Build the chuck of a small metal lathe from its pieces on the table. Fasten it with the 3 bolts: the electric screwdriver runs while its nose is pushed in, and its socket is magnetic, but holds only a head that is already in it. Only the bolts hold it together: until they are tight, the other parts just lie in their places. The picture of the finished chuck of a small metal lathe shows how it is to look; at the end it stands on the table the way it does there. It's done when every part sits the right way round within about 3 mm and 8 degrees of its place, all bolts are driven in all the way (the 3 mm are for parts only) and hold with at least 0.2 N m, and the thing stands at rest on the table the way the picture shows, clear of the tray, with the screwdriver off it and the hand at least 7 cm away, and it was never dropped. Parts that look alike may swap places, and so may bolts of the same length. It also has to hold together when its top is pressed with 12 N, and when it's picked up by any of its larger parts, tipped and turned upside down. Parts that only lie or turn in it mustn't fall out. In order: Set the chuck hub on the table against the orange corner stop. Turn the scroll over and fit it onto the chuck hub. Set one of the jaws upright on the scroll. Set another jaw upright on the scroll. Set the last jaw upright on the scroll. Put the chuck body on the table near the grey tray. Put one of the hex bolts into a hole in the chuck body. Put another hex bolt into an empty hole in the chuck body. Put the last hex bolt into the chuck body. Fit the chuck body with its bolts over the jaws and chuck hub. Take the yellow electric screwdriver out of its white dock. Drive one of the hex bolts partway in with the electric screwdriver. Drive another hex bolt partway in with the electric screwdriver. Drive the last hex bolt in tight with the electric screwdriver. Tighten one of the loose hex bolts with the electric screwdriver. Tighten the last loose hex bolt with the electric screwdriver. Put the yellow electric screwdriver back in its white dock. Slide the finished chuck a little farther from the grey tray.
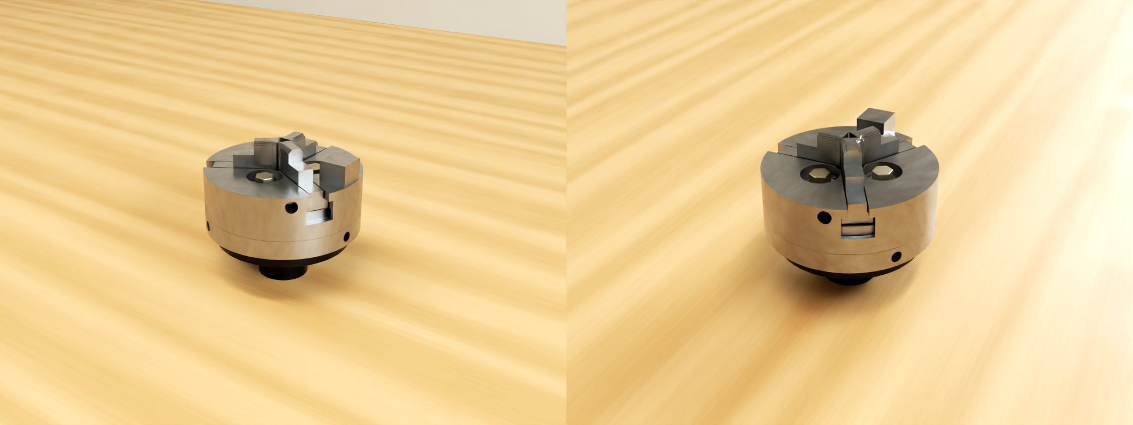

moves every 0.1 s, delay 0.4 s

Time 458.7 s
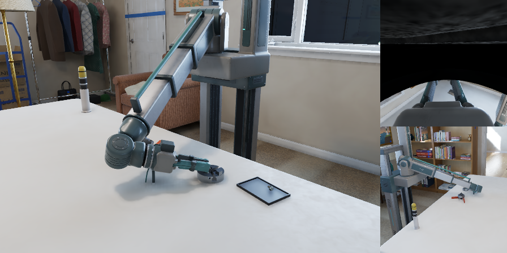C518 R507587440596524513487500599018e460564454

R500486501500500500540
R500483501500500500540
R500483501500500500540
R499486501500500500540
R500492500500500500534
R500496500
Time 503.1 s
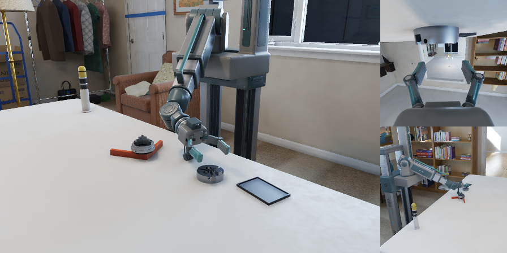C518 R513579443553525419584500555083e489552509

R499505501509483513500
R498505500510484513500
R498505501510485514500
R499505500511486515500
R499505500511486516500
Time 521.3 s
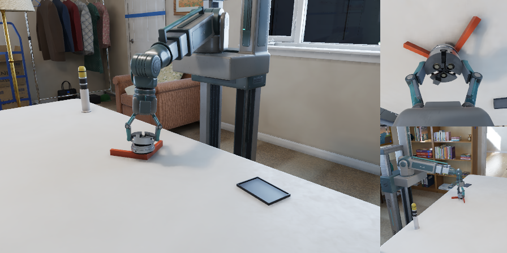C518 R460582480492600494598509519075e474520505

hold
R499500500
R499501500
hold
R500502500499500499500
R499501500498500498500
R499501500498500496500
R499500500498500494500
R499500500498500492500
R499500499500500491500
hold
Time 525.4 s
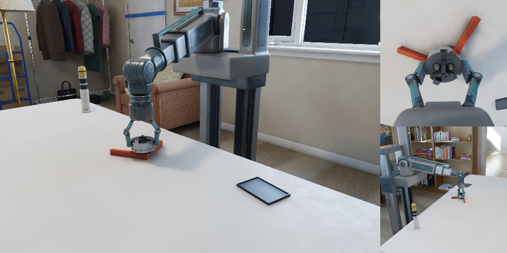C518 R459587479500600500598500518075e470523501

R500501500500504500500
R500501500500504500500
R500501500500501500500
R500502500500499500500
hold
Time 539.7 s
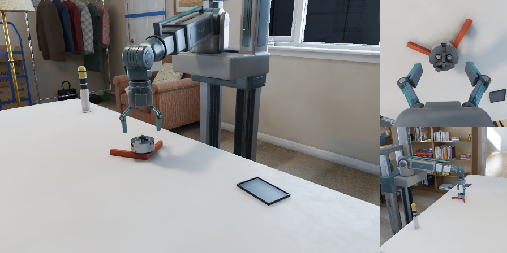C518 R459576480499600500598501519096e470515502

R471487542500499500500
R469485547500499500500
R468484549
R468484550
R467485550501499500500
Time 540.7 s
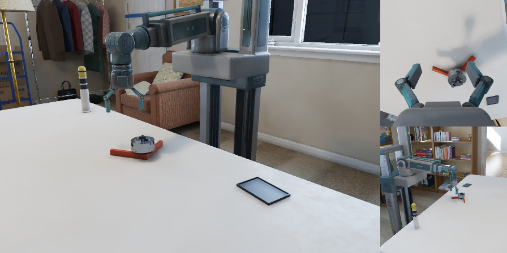C518 R438566511500600500598500521096e454506530

R466487548501499500500
R467487550
R466486551501499500500
R466485552501499501500
R466486552501499501500
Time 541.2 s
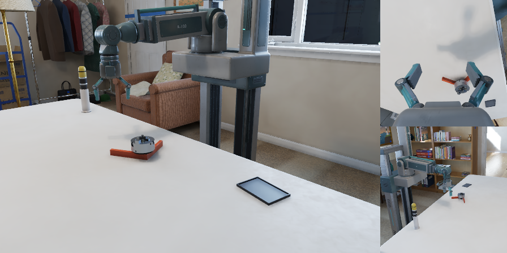C518 R422560534500600500598500522096e443502548

R466487551501499501500
R465487549
R465485548501499500500
R465484549
R467483550501499500500
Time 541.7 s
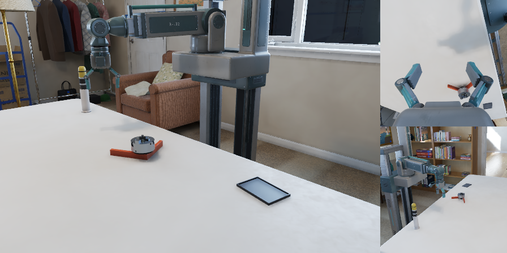C518 R409555553500600500597500524096e432497565

R468484551
R468485552500499501500
R467486551
R466485550500499500500
R465483549501499500500
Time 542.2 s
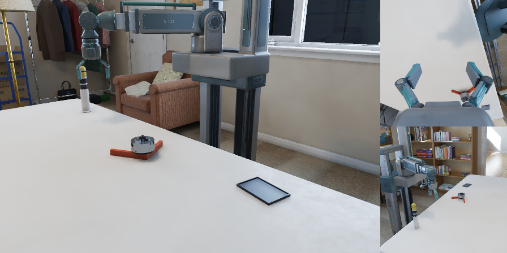C518 R395548574500600500597500525096e419492581

R465483548501499500500
R467486545501499500500
R473491538
R480494528
R488495518
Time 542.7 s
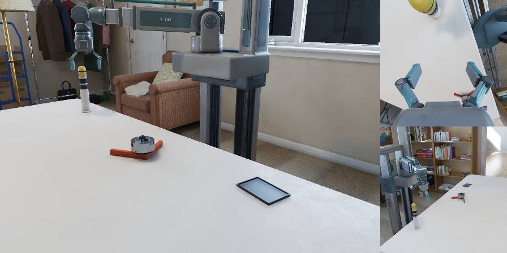C518 R381542595500600500597500526096e406486598

hold
hold
hold
hold
hold
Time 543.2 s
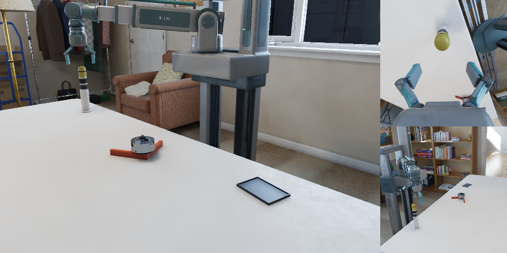C518 R373539607500600500596500527096e398484607

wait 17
R500500500500499500474
R499504502
R498510505
R497520510
R496529515
R495536519
R494539521500500500488
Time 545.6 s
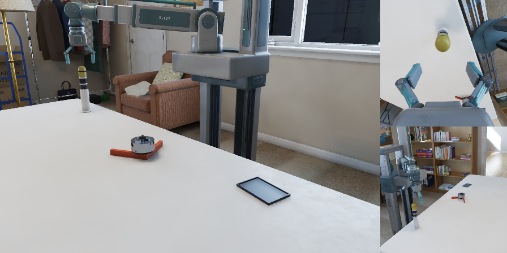C518 R372540607500600500596500528078e398485607

R494536518
R496530514
R498524507
R500520503
R500515501
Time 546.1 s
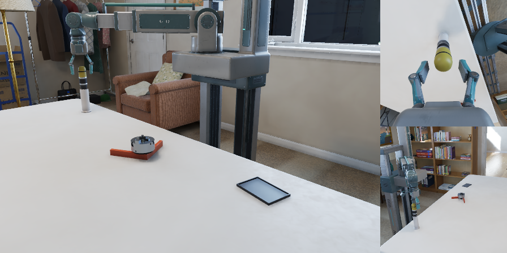C518 R370552614500600500596500528057e395496614

R500511500
R500507500
hold
hold
R500501500500500500462
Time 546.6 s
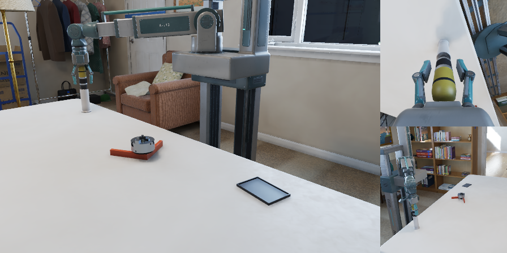C518 R370562616500600500596500528058e395503615

hold
hold
hold
hold
hold
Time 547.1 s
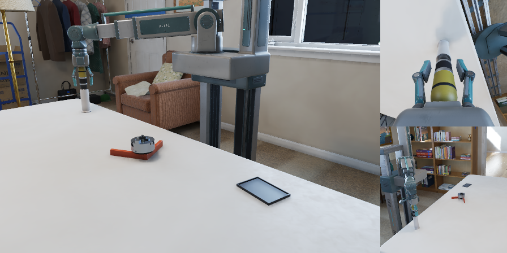C518 R370563616500600500596500528052e395504615

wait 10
R500500500
R500497500
R500491500
R500485500
R500479500
R500471499
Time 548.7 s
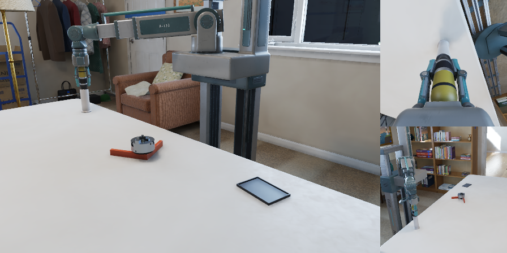C518 R370563616500600500596500528035e395504615

R500463499
R500456499
R501454499
R501452500
R502452499
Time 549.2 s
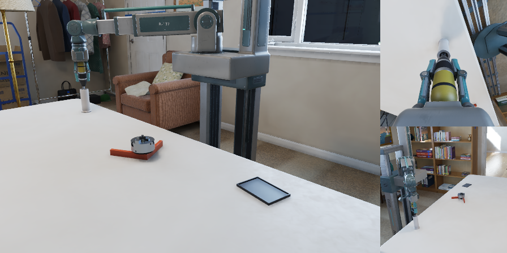C518 R370554616500600500596500528035e395496615

R507456493500498500500
R513463483500495500500
R521476469500491500500
R528489457500488500500
R533499451500486500500
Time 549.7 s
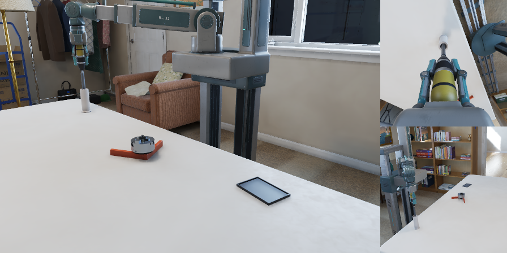C518 R370534616500600500596500528035e396480614

R535502449500485500500
R536503449500484500500
R535504448499484500500
R535505447499484500500
R536505446499485500500
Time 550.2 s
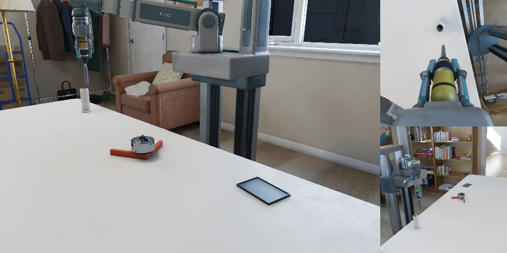C518 R383529597499600501589500545035e407476600

R536504446500485499500
R536502448500484499500
R535501449500484499500
R534501450499484500500
R534502449499485500500
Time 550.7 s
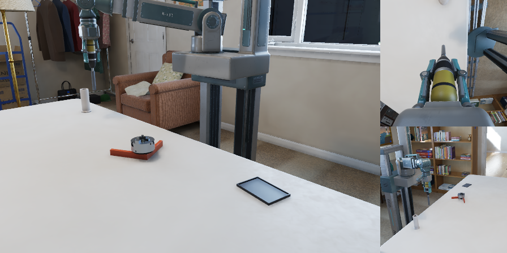C518 R397531577499600501578500563035e421478583

R534503449499485500500
R534504449499485499500
R535504449499484499500
R535504448499484499500
R536504448500484500500
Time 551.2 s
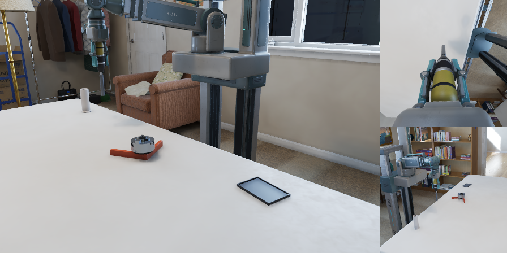C518 R413532553499600501560500580035e434479566

R536503448500485500500
R536503449499485500500
R536503448499485499500
R536503446499484499500
R536503445500484499500
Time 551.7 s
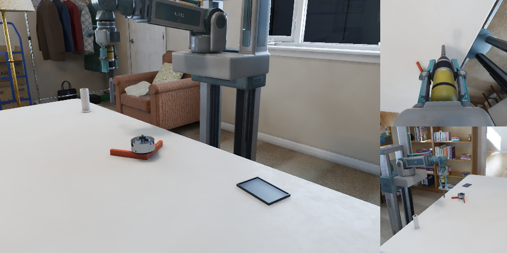C518 R426534533499600501542500591035e446481549

R537503446500484500500
R537502448499484500500
R538501448499484500500
R538501449499484499500
R537501448500485499500
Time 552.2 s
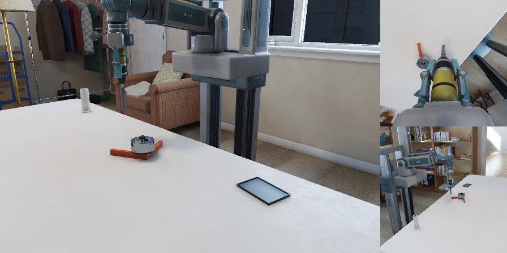C518 R443536509499600501518499598035e457482530

R534502453500486499500
R529504458500488500500
R522510471499491500500
R514515483499494500500
R507518493
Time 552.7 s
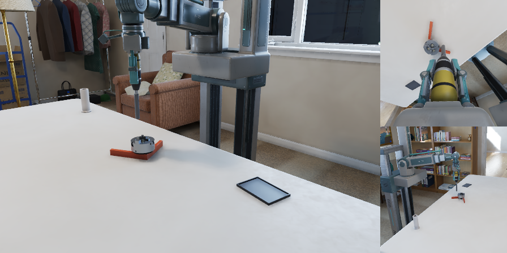C518 R458537488499600501496499600035e468483512

R503517497
R501512499
hold
hold
hold
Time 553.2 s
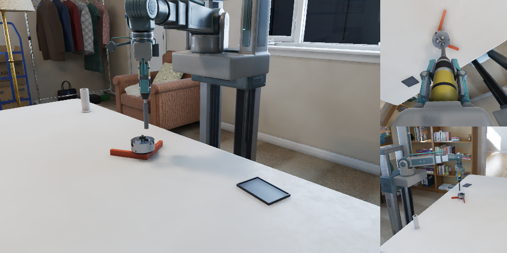C518 R463544482499600500489500599035e473487505

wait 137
R500500500
R500504501
R500507501
R499508501
R499508500
R500506500
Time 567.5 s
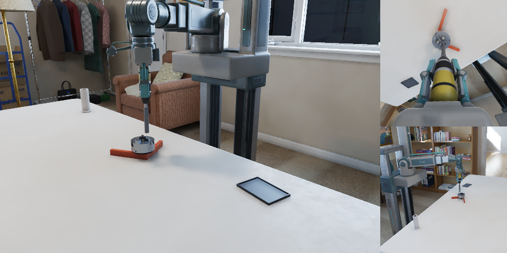C518 R463545482499600500489500599035e473489505

R500505499
R501503499
R501504500
R501505500
R500506500
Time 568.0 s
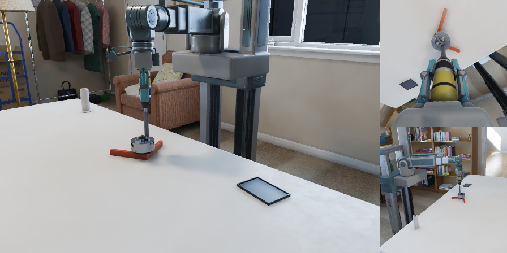C518 R463549482499600500489500599035e473492505

R500506500
R499506500
R500504500
R500504500
R500504500
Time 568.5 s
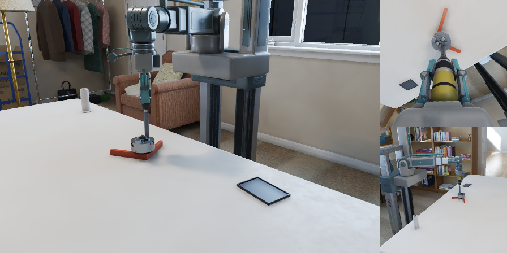C518 R463550482499600500489500599035e473493505

hold
hold
hold
hold
R500503500
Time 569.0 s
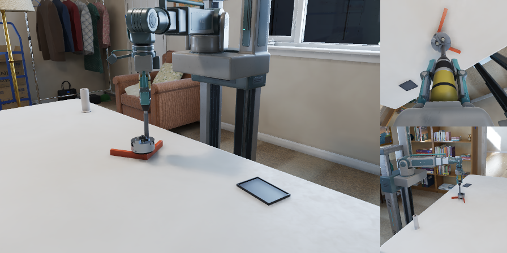C518 R463550482499600499489500599035e473494505

hold
hold
hold
hold
hold
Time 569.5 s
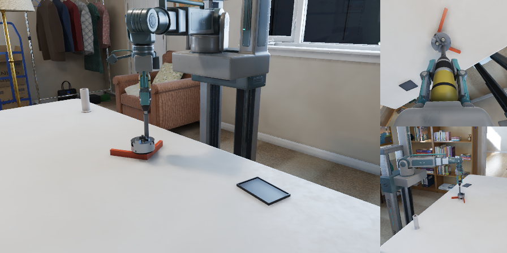C518 R463551482499600500489500599035e473494505

hold
hold
hold
hold
hold
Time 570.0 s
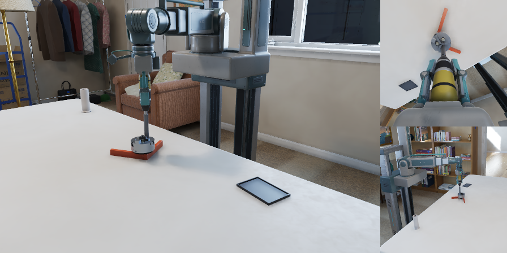C518 R463551482499600500489500599035e473494505

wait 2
R500501500
R500499500
R500497500
R500495500
R500493500
R500491501
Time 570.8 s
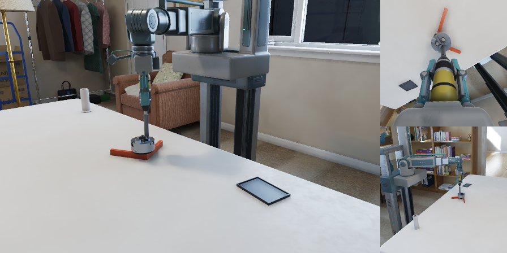C518 R463551482499600500489500599035e473494505

R500491501
R500493500
R500493499
R500493498
R500493498
